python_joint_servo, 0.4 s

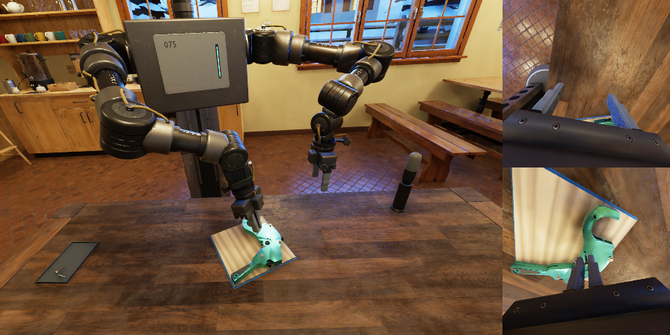R joints 71 -6 -112 84 -56 -28 131, 436 82 59, 18 19 -96, -70 71 1, 8. L joints 78 53 -103 121 -74 -18 51, 389 335 142, 0 0 -100, 97 -26 0, 80. Torso joints 831. Base. Camera 938 -85 572, -83 26 -49, 33 94 -5
right.servo_j([1.234, -0.108, -1.951, 1.467, -0.976, -0.481, 2.291])
right.gripper.move(0.008)
left.servo_j([1.353, 0.930, -1.801, 2.114, -1.290, -0.313, 0.894])
left.gripper.move(0.080)
torso.move(0.831)
base.move(0.000, 0.000, 0.000)

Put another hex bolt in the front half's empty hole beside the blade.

right.servo_j([1.228, -0.110, -1.955, 1.459, -0.972, -0.484, 2.284])
right.gripper.move(0.000)
